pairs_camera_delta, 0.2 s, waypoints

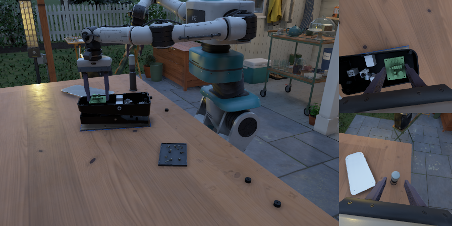R -199 -330 1579, -21 63 75, 91 -16 39, 64. L -303 -65 1211, 0 92 39, -99 5 -12, 66. Base. Camera 1282, 0 -92 -38

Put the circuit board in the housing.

R: position x=+0 y=+0 z=+0 rotation rx=+0.2 ry=+0.4 rz=+0.4 | L: position x=-3 y=+21 z=+9 rotation rx=+0.0 ry=-1.0 rz=+0.2 grip=-10 | base forward=+0 left=+0 turn_left=+0.0
